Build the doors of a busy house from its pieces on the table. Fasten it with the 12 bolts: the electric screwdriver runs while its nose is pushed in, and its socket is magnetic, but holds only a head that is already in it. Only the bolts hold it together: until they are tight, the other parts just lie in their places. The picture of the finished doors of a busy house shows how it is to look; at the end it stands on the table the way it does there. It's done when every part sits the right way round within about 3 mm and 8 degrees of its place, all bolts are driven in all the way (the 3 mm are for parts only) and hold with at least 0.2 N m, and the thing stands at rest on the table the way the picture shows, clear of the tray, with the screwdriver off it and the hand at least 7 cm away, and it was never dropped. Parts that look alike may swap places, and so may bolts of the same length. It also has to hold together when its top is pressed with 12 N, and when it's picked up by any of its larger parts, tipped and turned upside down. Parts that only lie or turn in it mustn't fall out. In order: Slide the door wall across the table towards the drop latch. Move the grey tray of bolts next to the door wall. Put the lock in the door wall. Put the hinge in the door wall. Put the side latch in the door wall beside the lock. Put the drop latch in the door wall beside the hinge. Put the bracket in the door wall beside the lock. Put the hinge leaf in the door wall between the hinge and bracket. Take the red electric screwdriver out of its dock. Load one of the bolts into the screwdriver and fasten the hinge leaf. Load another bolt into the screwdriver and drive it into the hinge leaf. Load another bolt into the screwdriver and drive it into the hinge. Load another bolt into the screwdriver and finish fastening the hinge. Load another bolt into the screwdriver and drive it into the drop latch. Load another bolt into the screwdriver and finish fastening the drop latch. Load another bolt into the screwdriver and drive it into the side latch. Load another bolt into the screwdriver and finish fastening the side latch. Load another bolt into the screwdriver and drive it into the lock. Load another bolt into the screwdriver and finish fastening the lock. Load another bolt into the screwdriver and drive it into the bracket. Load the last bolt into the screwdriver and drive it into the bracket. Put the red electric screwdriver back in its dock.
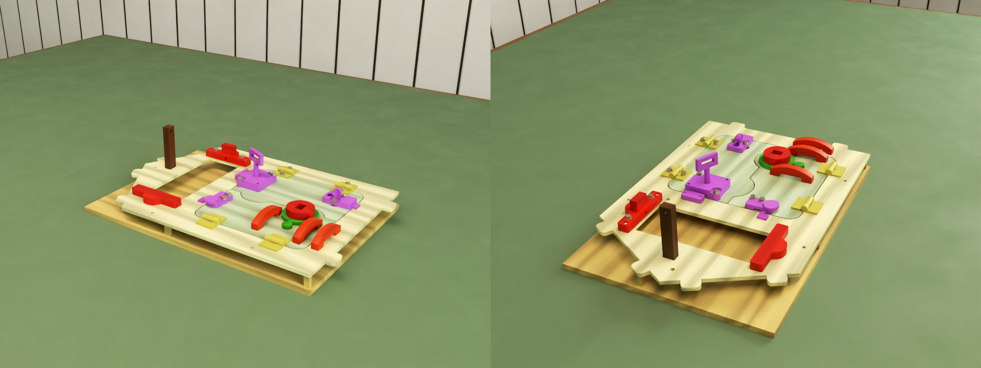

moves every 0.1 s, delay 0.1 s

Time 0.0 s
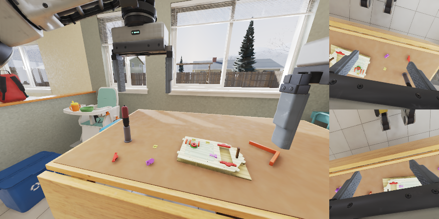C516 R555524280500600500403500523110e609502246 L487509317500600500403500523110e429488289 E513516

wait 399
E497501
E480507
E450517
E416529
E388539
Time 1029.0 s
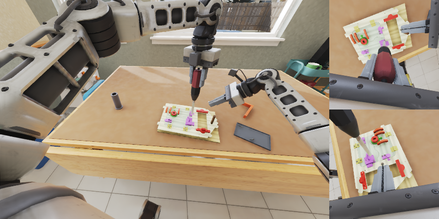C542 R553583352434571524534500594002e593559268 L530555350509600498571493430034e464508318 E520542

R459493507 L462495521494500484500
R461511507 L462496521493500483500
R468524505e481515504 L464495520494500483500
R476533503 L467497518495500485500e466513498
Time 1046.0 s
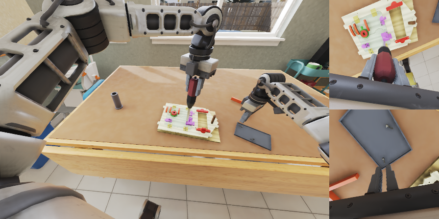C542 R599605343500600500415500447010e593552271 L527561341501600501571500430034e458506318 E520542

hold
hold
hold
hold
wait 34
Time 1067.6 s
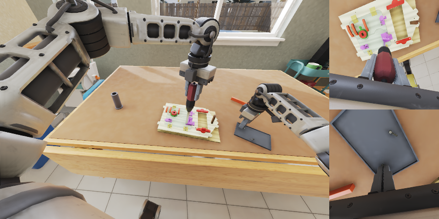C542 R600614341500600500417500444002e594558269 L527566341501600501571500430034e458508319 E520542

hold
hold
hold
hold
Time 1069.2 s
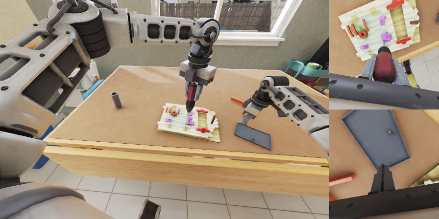C542 R598604340498600503426501432002e597556267 L527567341501600501571500430034e458508319 E520542

R476476496507461505500
R474477495507459506500 L500505500
R474478495508458505500
R474479495509459504500
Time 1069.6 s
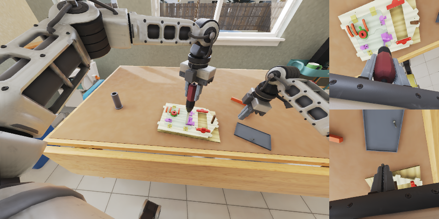C542 R586592338486598510484508402002e603555263 L527567341501600501571500430034e458509320 E520542

R473482496510459504500
R473486496511459503500
R474489496513459503500 L500505501
R475493496514460503500
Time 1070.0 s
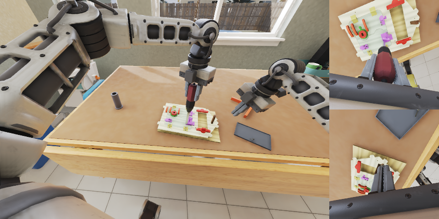C542 R575585337475596514536522410002e604554262 L527567341501600501571500430034e458509320 E520542

R475496495515461502500 L500505500
R474498495517461501500e499511494
R474500495518461501500
R474504495519462501500 L500505500
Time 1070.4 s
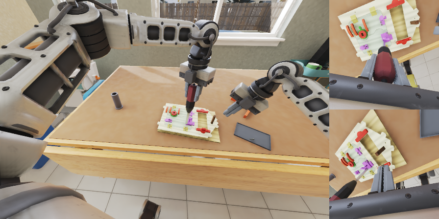C542 R564584334463591518578541453002e604558260 L527568341501600501571500430034e458509320 E520542

R474507495520462500500 L501506500
R474509495521463500500
R474511495523464499500 L500505500
R475513496524465499500
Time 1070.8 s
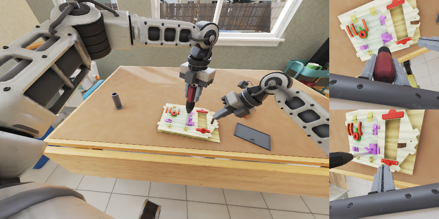C542 R552587332452585522588546515002e604563257 L527568341501600501571500430034e458509320 E520542

R476516496525465499500 L500506500
R475519496526466499500
R475521495526467499500
R476522495525469498500
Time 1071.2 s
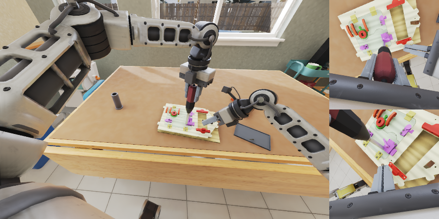C542 R540596329440576525561523576002e602571252 L527568341501600501571500430034e458509320 E520542

R479521496522473499500
R485520497516480499500
R491519498509488499500
R496515499504495500500
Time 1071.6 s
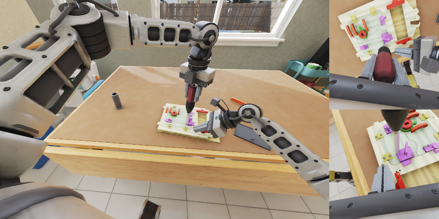C542 R533604328434571524536502593002e600576250 L527568341501600501571500430034e458509320 E520542

R500512499 L500507501
R501509500
R501507501
hold
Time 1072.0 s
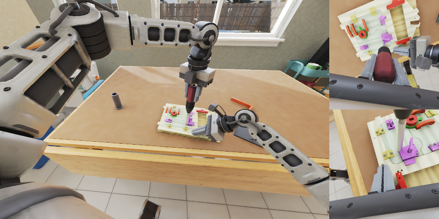C542 R533608328433570524534500594002e599578249 L527568341501600501571500430034e458509320 E520542

hold
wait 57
L500504501
L501499501
L501494500
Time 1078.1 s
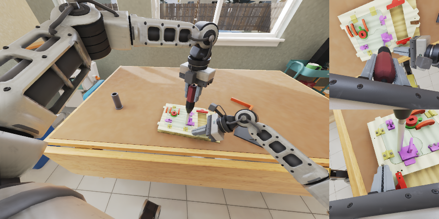C542 R533608328433570524534500594002e599578249 L527567341501600501571500430034e458509320 E520542

L500491500
L500482500
L499472501
L499478501
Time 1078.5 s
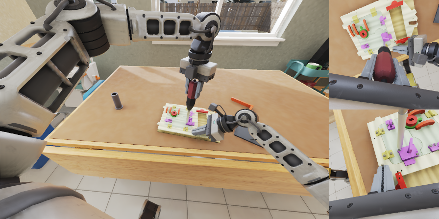C542 R533608327433570524534500594002e599578249 L527562341501600501571500430034e458508319 E520542

L500489501
R502498499
R504489498
R504475501
